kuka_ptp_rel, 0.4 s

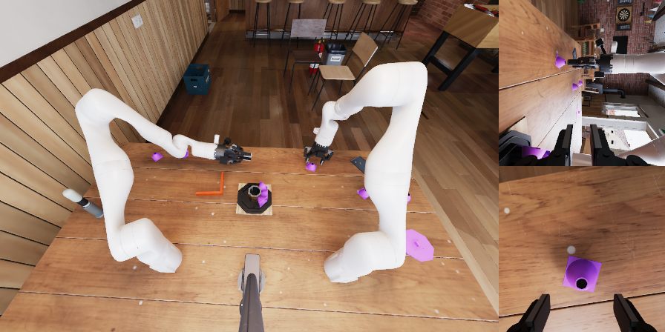R joints 7 41 7 94 -7 45 -6, 558 -311 71, 0 0 -100, -16 -99 0, 67. L joints -27 64 -36 109 -68 53 68, 486 48 163, 0 -98 -17, 0 -17 98, 18. Camera -85 4 819, 62 3 -79, 5 -100 0

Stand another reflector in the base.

R: PTP_REL {A1 1.16, A2 2.92, A3 2.37, A4 -0.23, A5 -3.54, A6 -2.60, A7 -8.04}
R: GRIP(60.2)
